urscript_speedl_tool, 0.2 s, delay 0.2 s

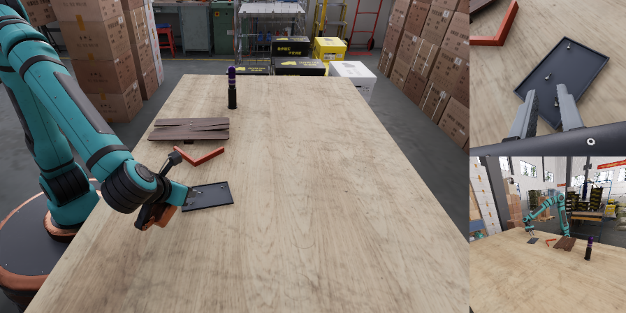R -136 518 567, 35 66 66, 88 0 -47, 25. Base. Camera 572, -1 58 82, 100 1 0

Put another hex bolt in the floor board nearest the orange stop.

speedl(in_tool([-0.006, 0.003, 0.007, -0.01, 0.02, 0.01]), a=5)
rq_move(197)
set_base([0.000, 0.000, 0.00])
